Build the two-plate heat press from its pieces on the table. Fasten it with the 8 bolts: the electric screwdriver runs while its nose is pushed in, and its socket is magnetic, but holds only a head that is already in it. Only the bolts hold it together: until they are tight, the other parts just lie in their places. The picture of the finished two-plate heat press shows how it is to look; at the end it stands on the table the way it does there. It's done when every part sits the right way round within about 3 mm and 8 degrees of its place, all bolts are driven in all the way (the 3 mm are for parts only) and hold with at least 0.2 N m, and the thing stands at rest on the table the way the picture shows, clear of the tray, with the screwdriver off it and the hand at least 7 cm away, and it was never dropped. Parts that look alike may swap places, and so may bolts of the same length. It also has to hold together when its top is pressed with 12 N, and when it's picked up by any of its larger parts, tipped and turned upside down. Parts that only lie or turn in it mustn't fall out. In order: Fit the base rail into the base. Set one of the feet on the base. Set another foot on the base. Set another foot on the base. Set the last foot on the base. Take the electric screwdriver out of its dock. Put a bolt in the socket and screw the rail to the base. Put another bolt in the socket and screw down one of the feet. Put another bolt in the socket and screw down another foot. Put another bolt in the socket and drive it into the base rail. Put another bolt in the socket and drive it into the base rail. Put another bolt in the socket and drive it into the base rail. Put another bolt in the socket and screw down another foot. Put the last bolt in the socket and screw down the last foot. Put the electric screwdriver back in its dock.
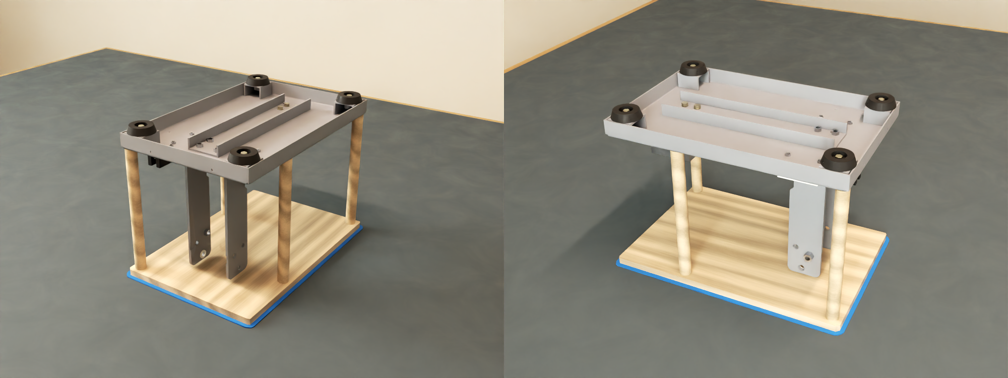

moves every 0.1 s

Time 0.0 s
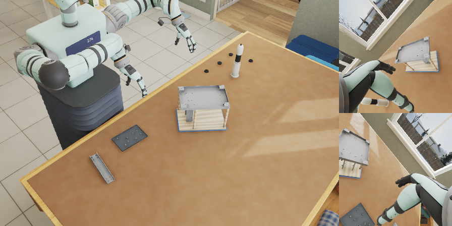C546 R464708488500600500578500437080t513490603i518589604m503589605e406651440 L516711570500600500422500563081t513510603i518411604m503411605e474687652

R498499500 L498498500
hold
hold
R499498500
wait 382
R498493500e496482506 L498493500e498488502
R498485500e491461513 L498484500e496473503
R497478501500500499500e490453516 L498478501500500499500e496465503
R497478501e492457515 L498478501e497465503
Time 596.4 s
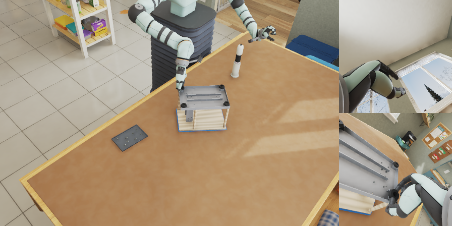C546 R513744529501600498468498405011t515522590i515555591m505537558e459678591 L650737638530500405500600500015t512480605i513441606m506464562e613737743

Rt500497500i500503500
Rt500496501i500503500
Rt499493501i499508500m500500501
Rt499491501i499509500m500500502
Rt499490501i499507500m500500503
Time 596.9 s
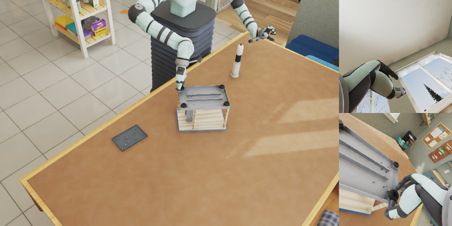C546 R513744529501600498468498405022t514515590i514563591m505536560e459678591 L650737637530500405500600500015t512480605i513441606m506464562e613737743

Rt499491501
Rt499498500m500500502
Rt500502500
Rt500504500i499502501
hold
R500498501
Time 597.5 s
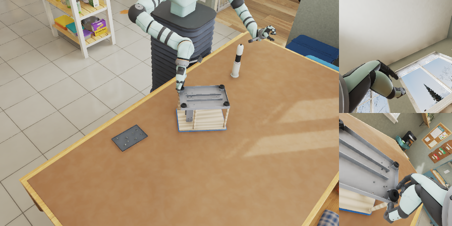C546 R513744529501600498468498405024t513513591i513564591m505536562e459678591 L650737637530500405500600500015t512480605i513441606m506464562e613737743

R499494501
R499488501i499502501
R498481502i500500501
R498475503501500500500i500499500
R497474504
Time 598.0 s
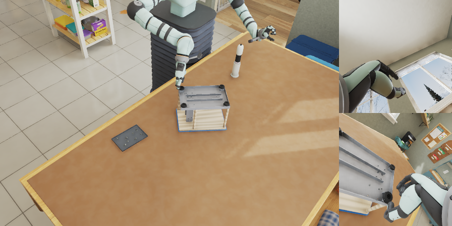C546 R512737529501600498468499405024t513514591i513565592m505536562e458673592 L650737637530500405500600500015t512480605i513441606m506464562e613737743

R496476504501500501500i500499499
R497480503501500501500
R498486503
R499493502501500500500
R499496501
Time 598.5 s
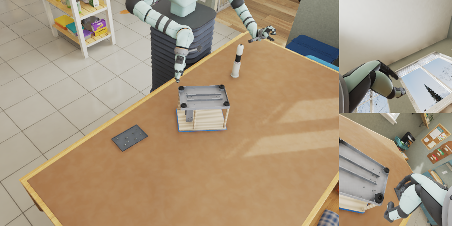C546 R511729530501600500468500405024t513514591i513564591m505536562e457667593 L650737637530500405500600500015t512480605i513441606m506464562e613737743

hold
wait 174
Lt500501500i500499500m500500501
Lt500507501i500491501m499499510
Lt500518501i502481501m498488529
Lt500526499i504474499m498469539
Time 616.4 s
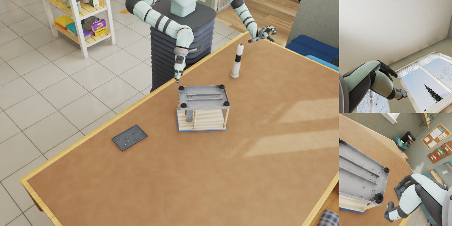C546 R511729530501600500468500405024t513514591i513564591m505536562e457667593 L650737637530500405500600500025t512486606i513433607m505463573e613737743

Lt501525497i505480498m499451533
Li504487497m500461516
Lm500473503
Lm500488499
Lt500501500m500493500
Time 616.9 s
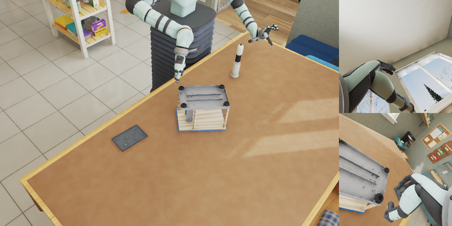C546 R511729530501600500468500405024t513514591i513564591m505536562e457667593 L650737637530500405500600500081t513511603i518411604m504412605e613737743

hold
hold
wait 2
L498496500499501502500
L493490496496504506500e505497497
L484481491493509511500e509494495
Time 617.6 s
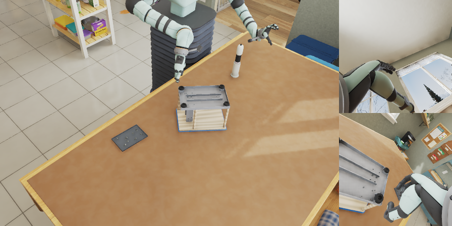C546 R511729530501600500468500405024t513514591i513564591m505536562e457667593 L649735636528499404496600498081t513511603i518411604m504410605e614736743

L476474487490514518500e511491492
L468470484488519526500e513488489
L462473483489523532500e516486488
L458481484493525537500e517484487
L457492486498525540500e518482487
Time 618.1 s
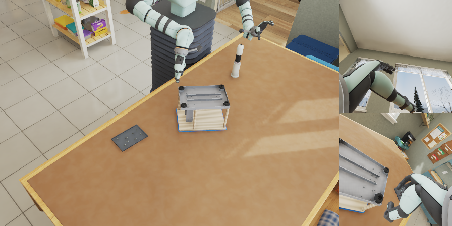C546 R511729530501600500468500405024t513514591i513564591m505536562e457667593 L632722628499488401451586490081t513511603i518411604m504410605e622730738

L458506491503523542500e518480488
L460519496509520541500e517480489
L465527501514517537500e515481491
L471531506516512532500e513483493
L477530509516508526500e511485494
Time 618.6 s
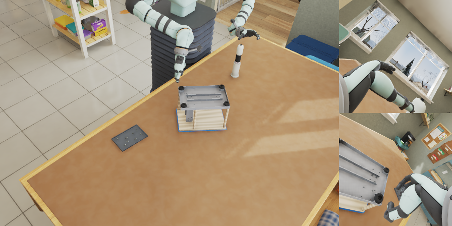C546 R511729530501600500468500405024t513514591i513564591m505536562e457667593 L608733625471489405406521526081t513511603i518411604m504410605e630720733

L483525510513505518500e508488495
L491515508508503510500
L497505504
hold
L500498501501500500500
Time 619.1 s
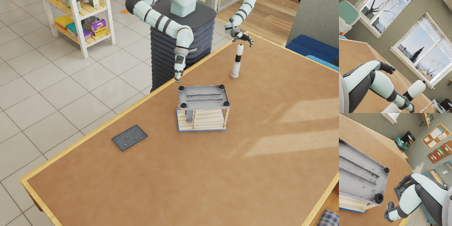C546 R511729530501600500468500405024t513514591i513564591m505536562e457667593 L604741628467496406405500533081t513511603i518411604m504410605e632717732

hold
hold
hold
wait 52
L499499498
L497498492
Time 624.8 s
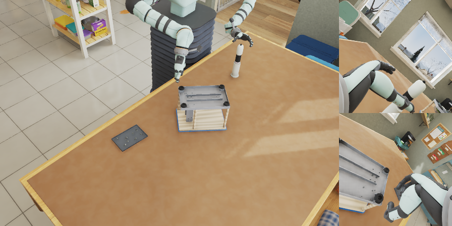C546 R511729530501600500468500405024t513514591i513564591m505536562e457667593 L603741627468497405405500532081t513511603i518411604m504410605e632717732

L493498481
L489498469e487502469
L487498464
L488498466
L491498471500500500500
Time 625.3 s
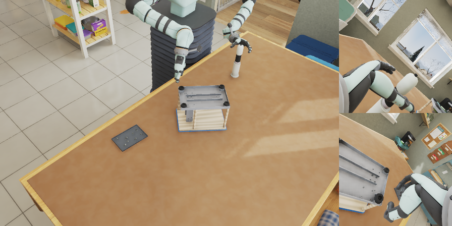C546 R511729530501600500468501405024t513514591i513564591m505536562e457667593 L598741611467496406405500533081t513511603i518411604m504410605e625718717

L491498475
L491497476500500500500e485497476
L491498476
L492499479
L494498484
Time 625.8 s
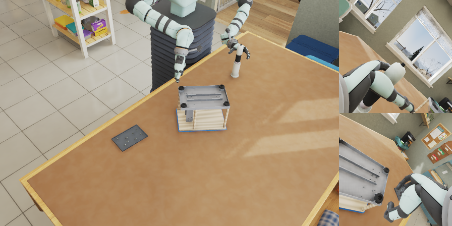C546 R511729530500600500468500405024t513514591i513564591m505536562e457667593 L593741597467496406406500533081t513511603i518411604m504410605e616718706

L496498490
hold
R500498502
hold
hold
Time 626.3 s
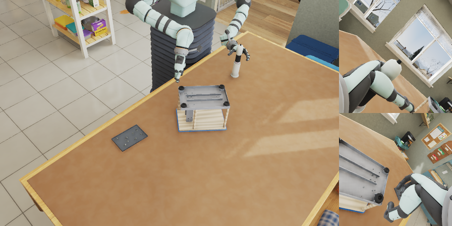C546 R511729530501600500468500405024t513514591i513564591m505536562e457667593 L592741594467496406406500533081t513511603i518411604m504410605e614718703

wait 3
Li500501501
Lt503491503i500516503m500508500
Lt509473503i499546492m500536492
Lt512452495i499556468m501554468
Lt511446485i500536450m501547456
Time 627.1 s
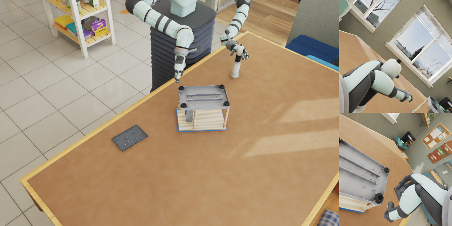C546 R511729530501600500468500405024t513514591i513564591m505536562e457667593 L592741594467496406406500533028t520488607i517453598m504443598e614718703

Lt507461483i500511458m501523457
Lt505476484i500497477m500506478
Lt503488490i500498485m500501487
Lt502490491i500498484m500500486
Lt501490491i500497483m500500484
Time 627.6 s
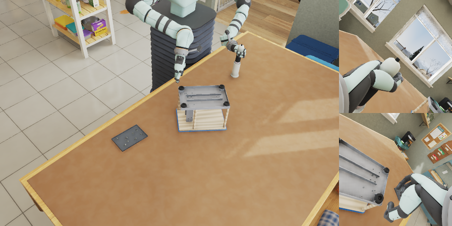C546 R511729530501600500468501405024t513514591i513564591m505536562e457666593 L592741594467496406406500533000t529453591i517467569m504467569e614718703

Lt500490491i500496482m500499483
Lt500491492i500494480m500498482
Lt500490493m500497481
Lt500490493i501492480m500496480
L499496503t499490493i501492478m500496479
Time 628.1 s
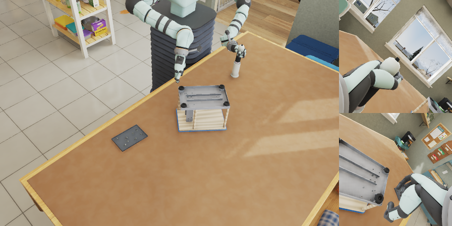C546 R511729530501600500468501405024t513514591i513564591m505536562e457666593 L593741593467495406406501533000t529448585i517468568m504468567e614718703

L499493503t499489493i501493478m500495479
L499491504t499489492m500495478
L499485504t499488492i501492478
L499476503t499490494i501492477m500495477e509488498
L499470502
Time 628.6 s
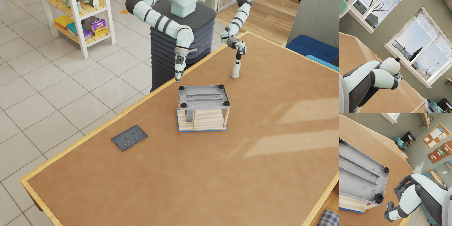C546 R511729530501600500468501405024t513514591i513564591m505536562e457666593 L592736594467495406406501533000t529448585i517468567m504468567e617715703

L499467502t499489494m500493476
L499465502i501492478m500493477
L499465502i501493476m500493475e512482496
L499465503i501492477m500493476
L499465503t499488492i501493476m500493475
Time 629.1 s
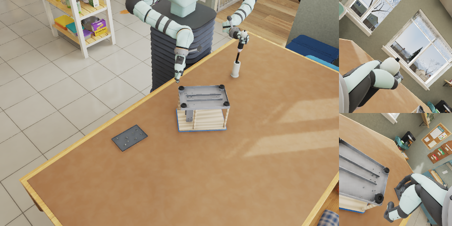C546 R511729530501600500468501405024t513514591i513564591m505536562e457666593 L592717594467495406406501533000t529448587i517469566m504470565e623707703

L500467503t498487492
L500475501i501492475
L500484500t498487492i501492476
L500492501t498486491i501492475m501492476
Li501492476
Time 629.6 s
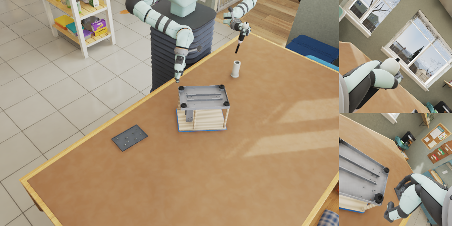C546 R511729530501600500468501405024t513514591i513564591m505536562e457667593 L592707594467496406406500533000t530448587i516471566m504471565e625702702

Li501491476
hold
hold
hold
hold
Lt497486490
hold
hold
hold
hold
hold
hold
hold
hold
Lm501491476
Li500491476
hold
Lt498487491
hold
Li501491476
hold
hold
hold
hold
hold
hold
Lt498488492
hold
hold
hold
hold
hold
hold
hold
Lt498488493
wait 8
Lm502491476
hold
hold
Li501491476
hold
Lm501491476
hold
hold
Lm500492476
hold
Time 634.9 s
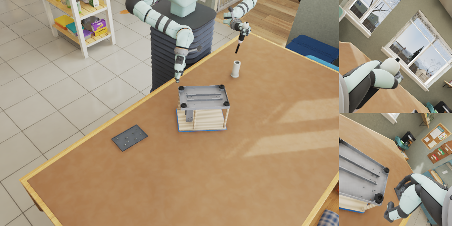C546 R511729530501600500468500405024t513514591i513564591m505536562e457666593 L592707594467496406406500533000t529448588i516471565m505471565e625702702

hold
hold
hold
hold
hold
hold
hold
hold
hold
hold
hold
Lt498488491
hold
hold
hold
Lt498489493
hold
hold
hold
Lt498489494
hold
hold
hold
Lm501491476
hold
hold
hold
hold
hold
hold
hold
Lt499489492
hold
hold
Lt498489493
Lt498489494
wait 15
L500498502
L503496505501498499500
L508494509500496499500e505495503
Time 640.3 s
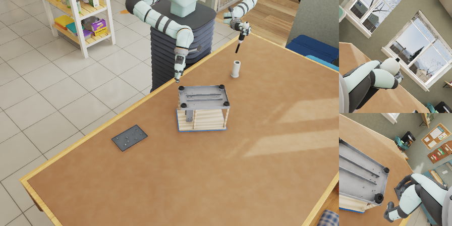C546 R511729530501600500468501405024t513514591i513564591m505536562e457666593 L593707594468496405405500532000t530449588i516471565m505471565e626702702

L515491516499494499500
L522488523499491498500t499489492
L526485528498489497500
L530484530498488497500e514496518
L531483530498487498500m501491476
